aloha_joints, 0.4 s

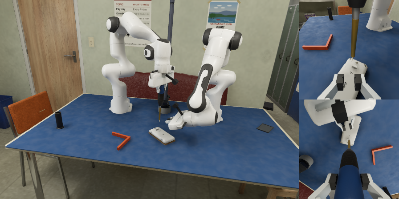R joints 29 -10 19 132 4 57 -14, 381 7 314, 1 1 -100, 87 -50 0, 37. L joints 3 20 15 143 85 68 20, 405 64 127, -24 -93 -29, -97 25 0, 17. Camera 1489 128 681, -92 -16 -36, -18 98 2
[0.059, 0.346, 0.264, 2.488, 1.491, 1.194, 0.342, 0.21, 0.513, -0.172, 0.329, 2.307, 0.071, 0.987, -0.247, 0.46]

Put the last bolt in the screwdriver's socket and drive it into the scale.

[0.203, 0.329, 0.247, 2.454, 1.351, 0.755, 0.524, 0.09, 0.509, -0.120, 0.336, 2.376, 0.056, 0.867, -0.237, 0.34]
